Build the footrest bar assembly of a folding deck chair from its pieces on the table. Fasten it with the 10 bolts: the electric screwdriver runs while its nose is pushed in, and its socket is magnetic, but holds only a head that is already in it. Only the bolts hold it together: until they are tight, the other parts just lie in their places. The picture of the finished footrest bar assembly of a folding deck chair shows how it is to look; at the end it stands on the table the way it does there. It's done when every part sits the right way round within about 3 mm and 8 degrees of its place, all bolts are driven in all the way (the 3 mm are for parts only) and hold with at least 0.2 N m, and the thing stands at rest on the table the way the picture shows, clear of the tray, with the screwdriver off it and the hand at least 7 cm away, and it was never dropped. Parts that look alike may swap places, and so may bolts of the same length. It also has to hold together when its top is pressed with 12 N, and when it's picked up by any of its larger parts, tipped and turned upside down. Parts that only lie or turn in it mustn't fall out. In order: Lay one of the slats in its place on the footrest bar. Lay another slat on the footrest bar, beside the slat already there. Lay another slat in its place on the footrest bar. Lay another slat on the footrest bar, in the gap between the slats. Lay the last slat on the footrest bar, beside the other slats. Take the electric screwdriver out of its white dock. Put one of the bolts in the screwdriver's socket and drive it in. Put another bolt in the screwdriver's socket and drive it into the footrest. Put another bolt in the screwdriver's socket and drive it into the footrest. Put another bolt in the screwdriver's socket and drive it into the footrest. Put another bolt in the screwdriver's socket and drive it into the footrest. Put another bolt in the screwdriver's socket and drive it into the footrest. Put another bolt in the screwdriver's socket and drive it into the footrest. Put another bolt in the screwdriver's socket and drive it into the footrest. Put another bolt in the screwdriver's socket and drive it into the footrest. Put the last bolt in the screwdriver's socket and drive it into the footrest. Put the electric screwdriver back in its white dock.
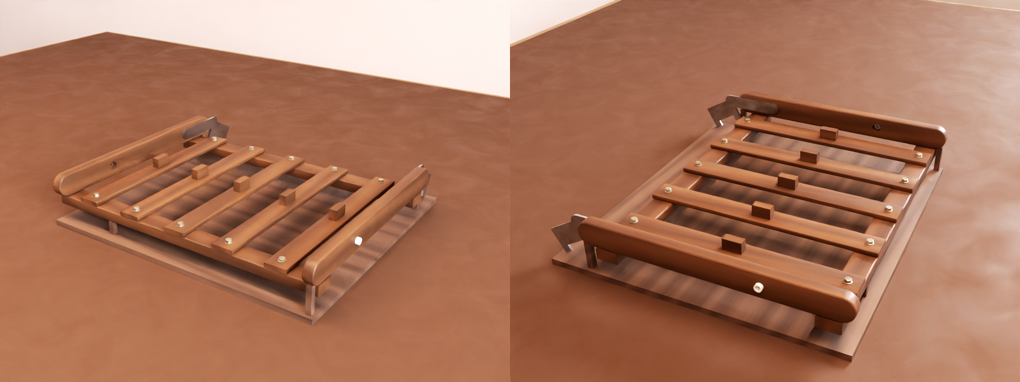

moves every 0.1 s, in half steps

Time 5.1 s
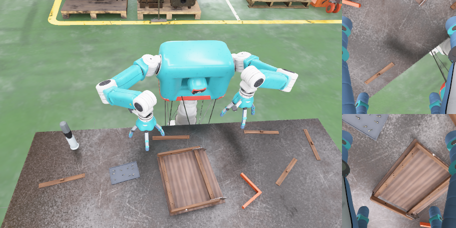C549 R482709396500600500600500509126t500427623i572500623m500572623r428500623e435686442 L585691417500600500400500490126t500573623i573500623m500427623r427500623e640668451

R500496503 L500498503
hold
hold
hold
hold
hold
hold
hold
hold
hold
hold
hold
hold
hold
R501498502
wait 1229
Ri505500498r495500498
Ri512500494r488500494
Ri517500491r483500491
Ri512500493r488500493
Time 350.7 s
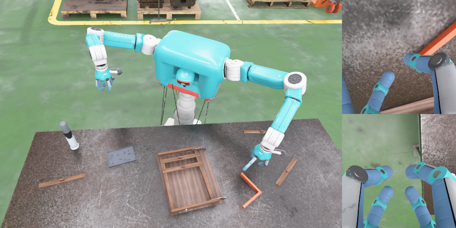C549 R422711475500600500426500433026t500480623i520500623m500520623r480500623e400676542 L624752390500600501557501418021t500517623i596500609m500483624r409500613e655673449

L601518495500488500500
L603520497499490498500
L606520501499490498500
L607518506500488500500
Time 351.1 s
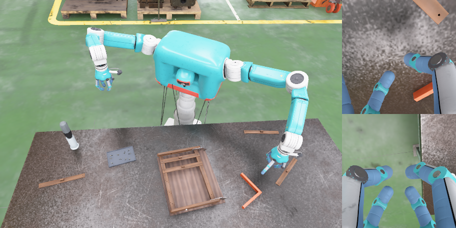C549 R422711475500600500426500433026t500480623i520500623m500520623r480500623e400676542 L647757390500600501563500423021t500517623i596500609m500483624r409500613e661675455

L600520503500488500500
L593524501499490498500
L587528498499492498500
L574528497500492500500
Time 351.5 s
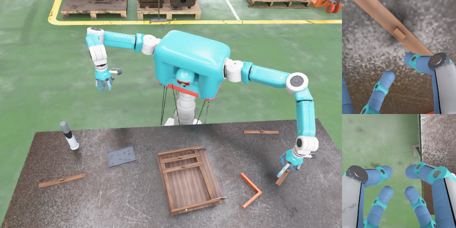C549 R422711475500600500426500433026t500480623i520500623m500520623r480500623e400676542 L667763390500600501569500428021t500517623i596500609m500483624r409500613e662678456

L550526499
L528524502499496498500
L512516504
L502508503
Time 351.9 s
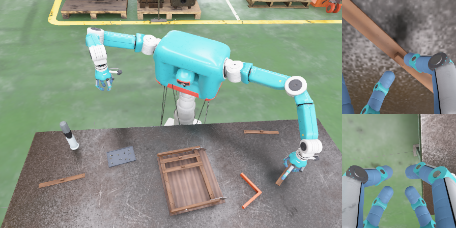C549 R422711475500600500426500433026t500480623i520500623m500520623r480500623e400676542 L672769391501600500571500429021t500517623i596500609m500483624r409500613e661680454

hold
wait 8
L501498502
hold
hold
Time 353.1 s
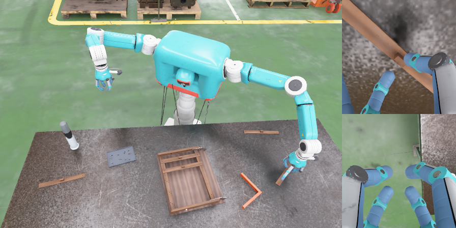C549 R422711475500600500426500433026t500480623i520500623m500520623r480500623e400676542 L672769391501600500571500429021t500517623i596500609m500483624r409500613e661680454

hold
hold
hold
hold
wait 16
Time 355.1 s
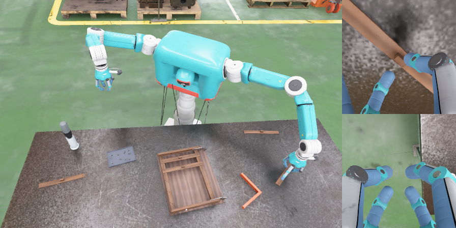C549 R422711475500600500426500433026t500480623i520500623m500520623r480500623e400676542 L672769391501600500571500429021t500517623i596500609m500483624r409500613e661680453

hold
hold
hold
hold
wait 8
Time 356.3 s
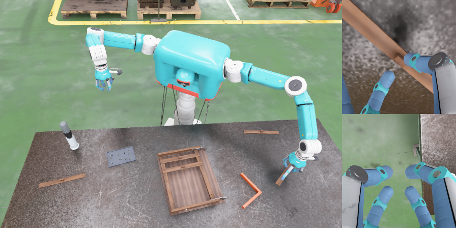C549 R422711475500600500426500433026t500480623i520500623m500520623r480500623e400676542 L672769391501600500571500429021t500517623i596500609m500483624r409500613e661680454

hold
hold
hold
hold
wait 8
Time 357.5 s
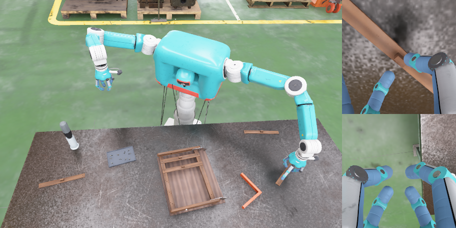C549 R422711475500600500426500433026t500480623i520500623m500520623r480500623e400676542 L672769391501600500571500429021t500517623i596500609m500483624r409500613e661680454

hold
hold
hold
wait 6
L500500500500500503500
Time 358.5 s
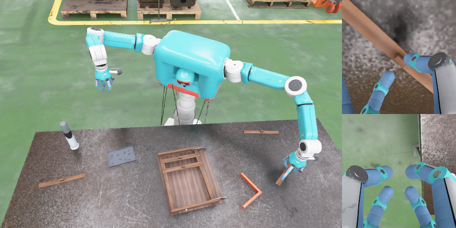C549 R422711475500600500426500433026t500480623i520500623m500520623r480500623e400676542 L672769391501600500571500429021t500517623i596500609m500483624r409500613e661680454

L500504500
L500510500
L500514497
L500514497
